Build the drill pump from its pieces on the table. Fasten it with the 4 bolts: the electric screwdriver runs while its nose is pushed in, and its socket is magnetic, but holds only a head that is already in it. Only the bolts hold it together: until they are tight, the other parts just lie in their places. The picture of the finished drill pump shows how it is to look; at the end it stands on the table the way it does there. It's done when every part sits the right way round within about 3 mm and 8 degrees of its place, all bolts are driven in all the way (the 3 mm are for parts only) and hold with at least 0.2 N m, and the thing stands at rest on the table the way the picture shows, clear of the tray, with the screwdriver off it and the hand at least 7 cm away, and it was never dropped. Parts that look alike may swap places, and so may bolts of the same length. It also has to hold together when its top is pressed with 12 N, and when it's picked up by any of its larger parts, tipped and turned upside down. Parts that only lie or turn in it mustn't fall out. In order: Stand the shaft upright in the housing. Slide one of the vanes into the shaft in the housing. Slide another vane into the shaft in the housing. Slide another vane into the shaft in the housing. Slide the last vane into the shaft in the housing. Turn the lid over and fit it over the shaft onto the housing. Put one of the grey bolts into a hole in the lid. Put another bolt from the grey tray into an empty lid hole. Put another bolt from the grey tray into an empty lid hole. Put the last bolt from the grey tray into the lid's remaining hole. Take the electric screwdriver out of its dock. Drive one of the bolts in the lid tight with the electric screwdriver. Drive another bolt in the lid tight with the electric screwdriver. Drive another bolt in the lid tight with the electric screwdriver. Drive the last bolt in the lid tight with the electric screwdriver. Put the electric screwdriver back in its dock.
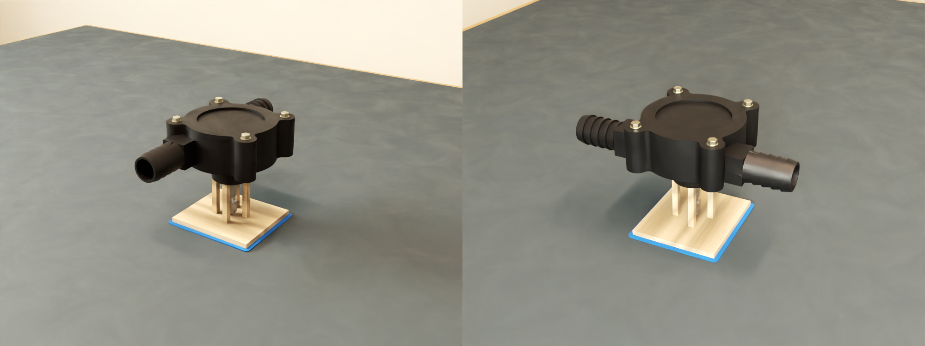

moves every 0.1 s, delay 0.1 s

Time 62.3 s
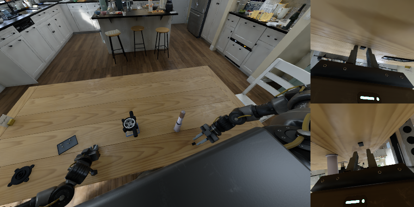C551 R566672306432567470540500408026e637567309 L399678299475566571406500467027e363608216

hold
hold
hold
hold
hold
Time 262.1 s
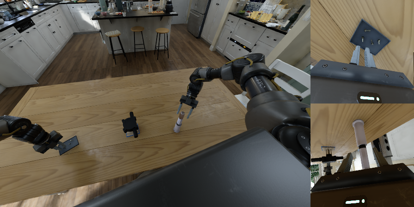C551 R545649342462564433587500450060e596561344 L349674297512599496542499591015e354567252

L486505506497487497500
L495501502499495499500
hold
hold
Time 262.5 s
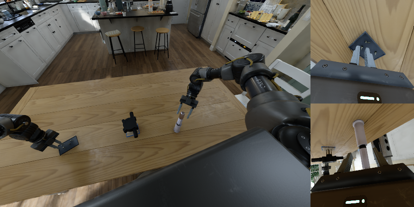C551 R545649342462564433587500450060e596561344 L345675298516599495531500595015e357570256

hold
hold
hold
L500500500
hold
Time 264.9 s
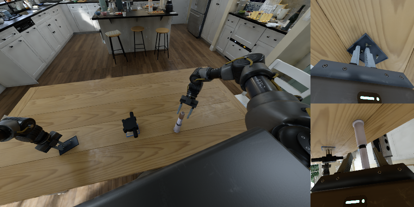C551 R545649342462564433587500450060e596561344 L346681298516599495531500595015e359574257

hold
hold
hold
hold
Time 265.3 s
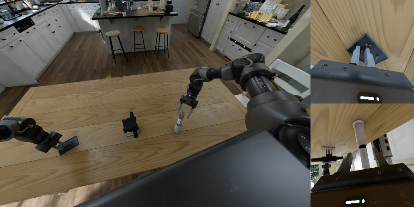C551 R545649342462564433587500450060e596561344 L346681298516599495531500595015e359574257

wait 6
L500500499
hold
L500500499
hold
L500500499500500500485
hold
hold
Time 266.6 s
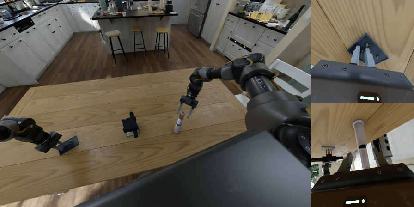C551 R545649342462564433587500450060e596561344 L346681298516599495531500595010e358574257

hold
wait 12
L500495500
L500489500
L502481500501501500500
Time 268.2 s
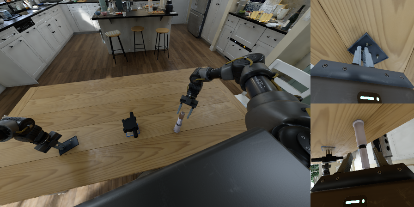C551 R545649342462564433587500450060e596561344 L346680298516599495531500595008e358573257

L506476501502503499500
L515478503504507497500
L524484505507512494500
L534487507512519492500
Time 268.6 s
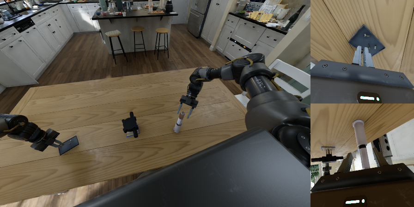C551 R545649342462564433587500450060e596561344 L350671298518598498537495593008e354567252

L543487510516524491500
L550485511519527491500
L553485510521528491500
L554485510523528492500
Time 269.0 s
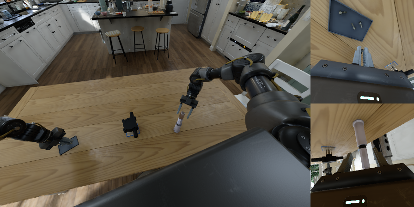C551 R545649342462564433587500450060e596561344 L368666302530595512564471571008e350564244

L555485510525527493500e494500482
L555484511526526495500
L556484512527526496500
L556484512528525497500
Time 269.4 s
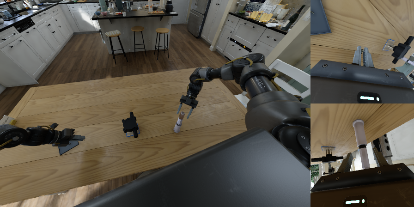C551 R545649342462564433587500450060e596561344 L390660307544585529580448529008e348564237

L554484511529523499500
L554484511531522500500
L554484512531521501500
L556484512532520502500e506517507
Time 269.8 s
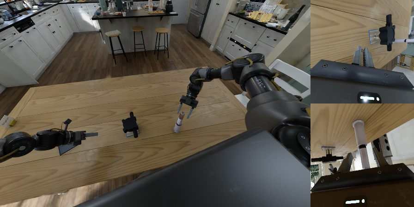C551 R545649342462564433587500450060e596561344 L411654312557570544582446480008e348569234

L556484512533518504500
L555484511533516505500
L553485510533514505500
L548487509530511505500
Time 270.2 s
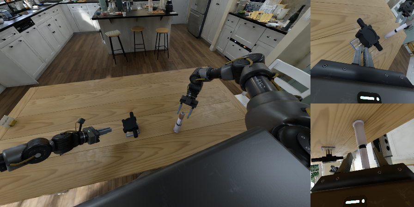C551 R545649342462564433587500450060e596561344 L436646317566548557573474437008e352580239

L540489507525508505500
L529496506519506504500
L519505504513504502500
L510512501e509514506
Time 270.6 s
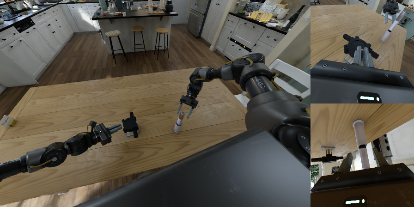C551 R545649342462564433587500450060e596561344 L449644320569535563568498426008e357589243

L504515500502500500500
L500511499
hold
hold
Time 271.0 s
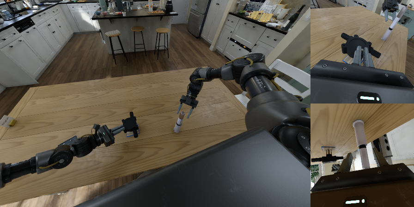C551 R545649342462564433587500450060e596561344 L450648320570534563567499426008e359591244

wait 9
L501501500
L501502500500500501500
L501503500
L501503500
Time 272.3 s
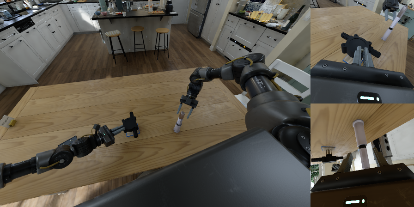C551 R545649342462564433587500450060e596561344 L450649320569534563568500426008e359591244

L501503500
L500503500
L500503500
L500503501
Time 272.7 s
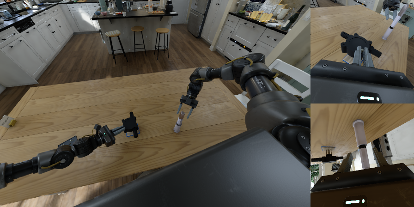C551 R545649342462564433587500450060e596561344 L450650320569535563567500426008e360592244

L500503501
L500503500
L500503499
L500500500
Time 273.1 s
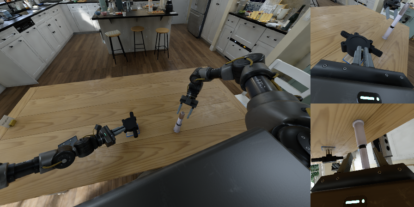C551 R545649342462564433587500450060e596561344 L450651321569535563568500426008e360593244

hold
hold
hold
hold
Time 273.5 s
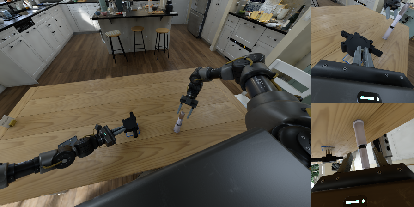C551 R545649342462564433587500450060e596561344 L450651321569535563567500426008e360593244

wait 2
L499500499
L498501499501501500500
L498501499
L499501499
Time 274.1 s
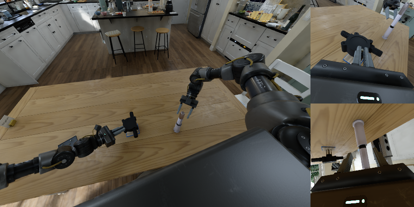C551 R545649342462564433587500450060e596561344 L450651320570534563567500426008e360593244

hold
L500501499
L501501498
L501502499
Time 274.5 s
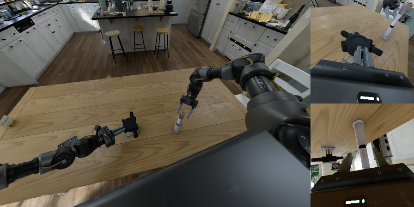C551 R545649342462564433587500450060e596561344 L450652320570534563567501426008e360593244

L501502500
hold
L500501501
L499501502
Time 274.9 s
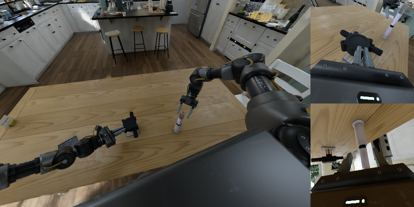C551 R545649342462564433587500450060e596561344 L450652320570534563567500426008e360594244

L498501501
L498502500
L499502499
L499501498
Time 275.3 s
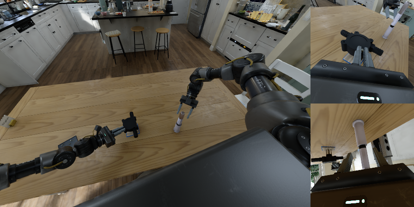C551 R545649342462564433587500450060e596561344 L450653321570534563567501426008e360594244

L500501498
L500502499
hold
hold
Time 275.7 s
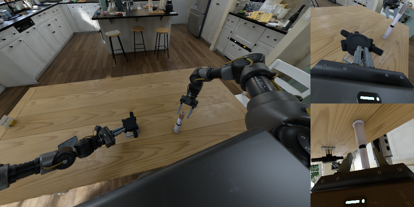C551 R545649342462564433587500450060e596561344 L450652320570534563567501426008e360594244

L500501500
hold
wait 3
Le506528469
hold
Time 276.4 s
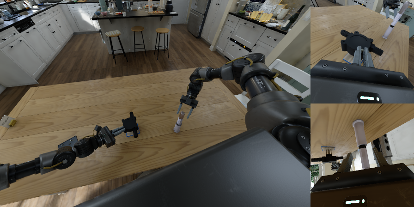C551 R545649342462564433587500450060e596561344 L450652320570534563567501426008e361596241

hold
hold
L500501500
hold
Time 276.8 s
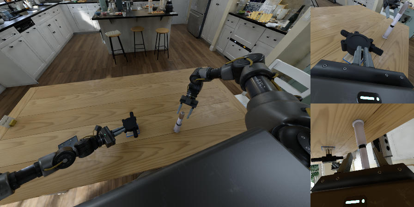C551 R545649342462564433587500450060e596561344 L450653320570534563567500426008e362601236

L500501500500500500515
L500501500500500500506
hold
hold
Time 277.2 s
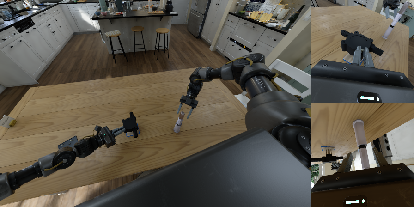C551 R545649342462564433587500450060e596561344 L450653320570534563567500426014e362601236

hold
L498498497
L494494494
L492490492
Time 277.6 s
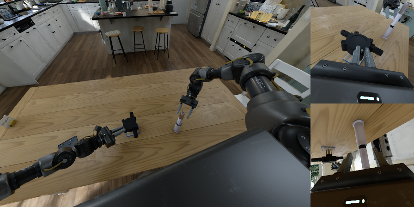C551 R545649342462564433587500450060e596561344 L450653320570534563567500426014e361601235

L491488492
L494491493
L497495497
hold
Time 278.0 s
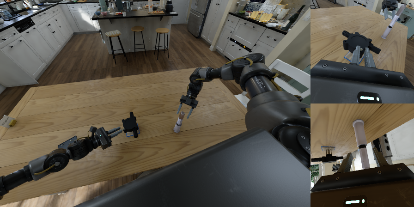C551 R545649342462564433587500450060e596561344 L446649317570534563567501426014e358597232

hold
hold
hold
hold
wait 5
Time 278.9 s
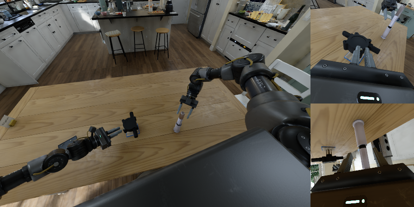C551 R545649342462564433587500450060e596561344 L446648317570534563567500426014e358597232

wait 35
L499500499499499500497
L495501499496498498507
L490502499493496495500
L480503498487492491500
L471506496480488487500
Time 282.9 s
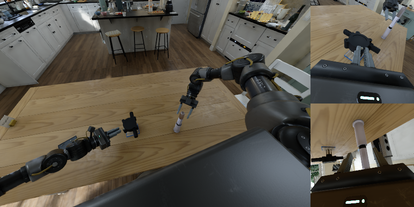C551 R545649342462564433587500450060e596561344 L444649316569535563569495428011e358596231

L460508494472484482500
L454509493468480478500
L449509493466476475500
L447510493466474474500
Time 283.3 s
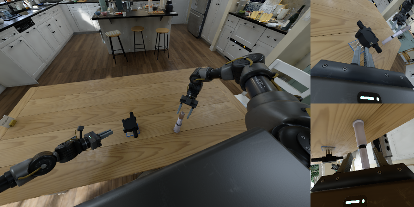C551 R545649342462564433587500450060e596561344 L430652314565542564576455453011e354592224

L446510492466473473500
L447511492467472474500
L447511492468471474500e493486487
L447511493469470474500
